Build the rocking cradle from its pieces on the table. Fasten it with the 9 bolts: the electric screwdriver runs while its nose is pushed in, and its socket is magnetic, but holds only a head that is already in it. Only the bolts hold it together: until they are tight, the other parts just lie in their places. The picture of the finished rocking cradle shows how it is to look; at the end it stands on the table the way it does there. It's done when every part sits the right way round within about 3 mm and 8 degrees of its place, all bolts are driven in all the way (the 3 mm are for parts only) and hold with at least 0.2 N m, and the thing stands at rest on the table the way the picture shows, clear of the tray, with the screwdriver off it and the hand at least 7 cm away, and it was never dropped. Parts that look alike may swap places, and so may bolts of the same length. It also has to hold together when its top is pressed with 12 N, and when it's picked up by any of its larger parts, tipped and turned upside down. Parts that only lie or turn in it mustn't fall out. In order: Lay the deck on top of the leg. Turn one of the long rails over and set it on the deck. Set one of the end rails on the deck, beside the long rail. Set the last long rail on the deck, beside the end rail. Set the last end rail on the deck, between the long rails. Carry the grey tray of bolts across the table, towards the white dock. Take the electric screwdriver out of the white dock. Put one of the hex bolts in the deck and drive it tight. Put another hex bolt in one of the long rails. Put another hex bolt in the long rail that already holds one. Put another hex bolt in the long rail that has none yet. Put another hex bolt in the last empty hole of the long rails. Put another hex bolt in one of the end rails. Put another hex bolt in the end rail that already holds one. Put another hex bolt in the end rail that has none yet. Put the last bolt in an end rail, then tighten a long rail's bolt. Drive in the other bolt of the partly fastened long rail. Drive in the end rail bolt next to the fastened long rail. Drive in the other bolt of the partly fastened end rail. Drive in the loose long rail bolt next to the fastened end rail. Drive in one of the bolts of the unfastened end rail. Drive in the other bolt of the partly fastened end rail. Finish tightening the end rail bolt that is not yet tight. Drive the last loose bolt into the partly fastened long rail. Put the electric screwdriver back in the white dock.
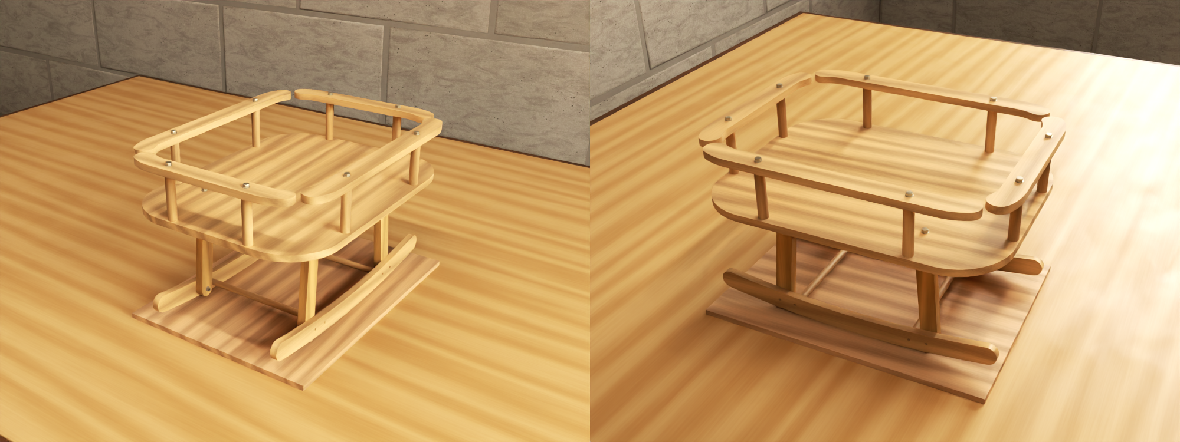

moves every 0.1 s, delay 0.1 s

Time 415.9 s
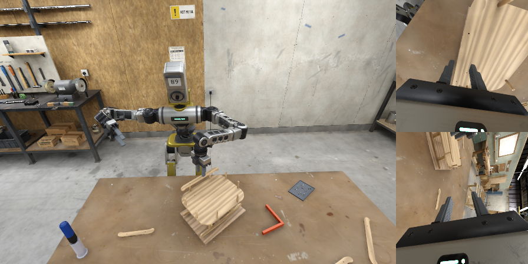C531 R397637462569542441532409473044e336638558 L501679445496600496562500422036e560640489

L522467512485500518500
L525467515484500520500
L526468515484499520500
L526468514483499520500
L526467513483500520500
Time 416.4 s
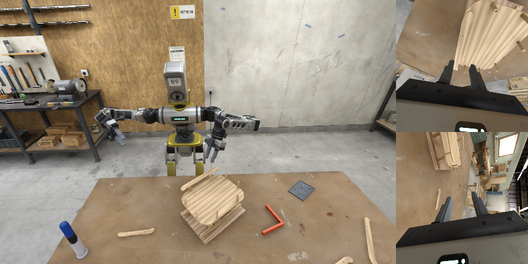C531 R397637462569542441532409473044e336638558 L513661451463588470563500422036e584641511

L526466515483500521500
L525466515483500520500
L523469513485500518500
L520475509488500515500
L515483506492500510500
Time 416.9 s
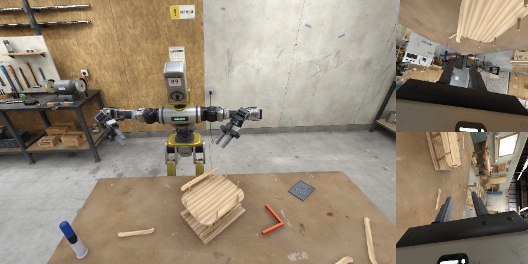C531 R397637462569542441532409473044e336638558 L527643459436555447564500423036e596640546

L509490505495500506500
L504496502
L501499501
hold
hold
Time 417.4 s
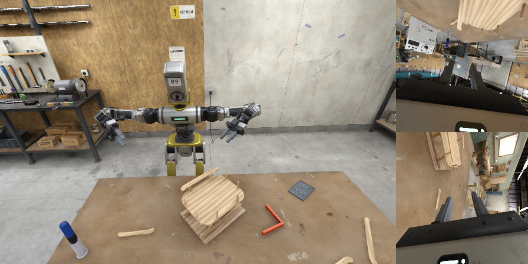C531 R397637462569542441532409473044e336638558 L532638461430543442564500423036e596639556

hold
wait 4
R501500499 L501500500 B500500506
R505500497500499500500 L505500503500499500500 B500500517
R513500493500496500500 L512500508500496501500 B500500531
R519500490500495500500 L518500513500495501500 B500500544
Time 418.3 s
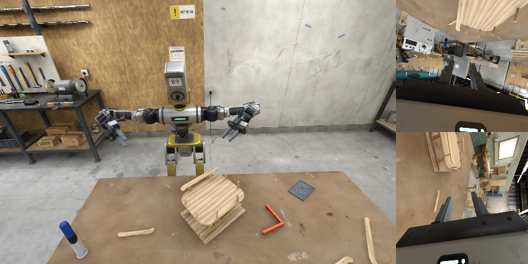C531 R403637458572542445534409475044e336638554 L537638464433543439568500426036e596638560

R522500489500495500500 L519500515500495500500 B500500556
R521500491500495500500 L516500515500495499500 B500500564
R518500494500496500500e506502480 L513500514500496500500e493501520 B500500569
R513500497500497500500 L509500511500497500500 B500500571
R508500498 L505500507500498500500 B500500571
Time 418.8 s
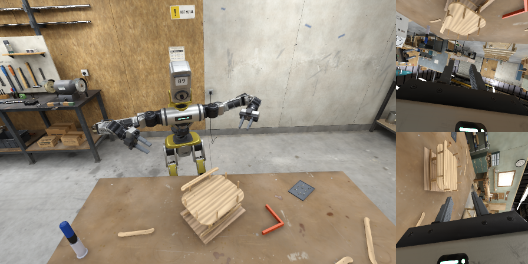C531 R441637444586542471540409487044e346642512 L566637493456542420588500452036e589637601

R503501499500499500500 B500500568
R498500500500500500500 L499500498 B500500561
R492499501500502500500 L496500493500502500500 B500500552
R486499500500504500500 L494500487500503500500 B500500541
R481500499500504500500 L493500483500504500500 B500500529
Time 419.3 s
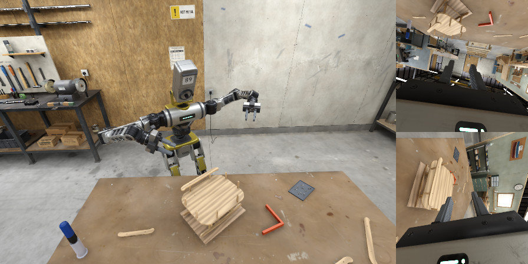C531 R469637441590542491542409496044e363641484 L580638517476542413596500473036e576637630

R478501499500505500500 L492500480500505500500 B500500514
R476500499500506499500 L491500478500506500500
R478500500500505499500e486496522 L491500480500505500500
R485500500500503500500 L494500486500503500500
R493499500 L498500494
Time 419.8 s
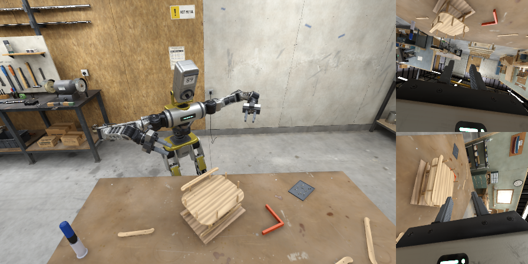C531 R462638441590542486541409494044e359638490 L577638511471542414595500468036e581638626

hold
L499500500
R500501500
hold
R499500500
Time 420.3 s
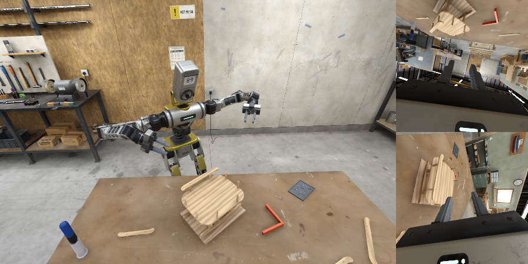C531 R461637441590542486541409494044e359638492 L577638510470542414595500468036e582639624

hold
R501500500
R501500500
hold
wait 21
R499502499501501500500
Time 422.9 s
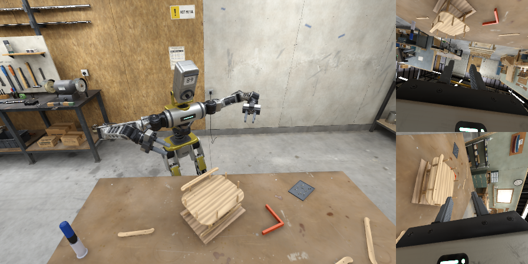C531 R461637441590542486541409494044e359638492 L577638510470542414595500468036e582639624

R497506495502502501500
R493512489504504502500
R489520483508506504500
R485528477511508506503
R482534473514511507500
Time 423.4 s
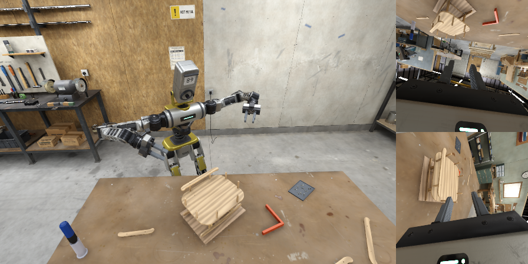C531 R457644435587547483544412482047e358637492 L577638510470542414595500468036e582639624

R480537470516513509495
R480538469517513511500
R481539469517514512500
R481540470517516513500
R480541471518517515500
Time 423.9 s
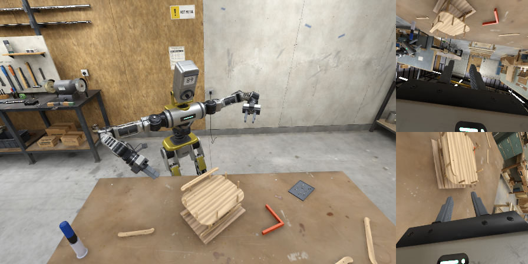C531 R446665419571568482549433445042e362640486 L577638510470542414595500468036e582639624

R480541470517518517500
R482544471516518518503
R483546474515519519500
R483547477514519520496
R483547479512519521500e530510478
